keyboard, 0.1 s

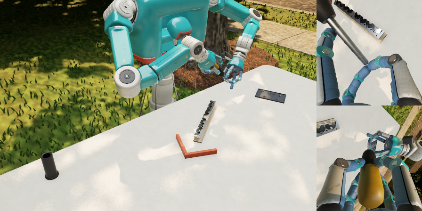R 258 505 1128, 59 65 49, 72 -70 6, 26, tips 0 -19 123, 20 0 123, 0 20 123, -19 0 123. L 354 619 1210, -38 74 -56, -83 0 55, 0, tips 0 6 111, 75 0 122, 0 -7 111, -75 0 122. Base. Camera 734, 0 53 85, 100 0 0

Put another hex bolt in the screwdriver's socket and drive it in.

R> x15 L> z8 thumb 0 2 0 index 4 0 -2 middle 0 -2 0 ring -3 0 -2
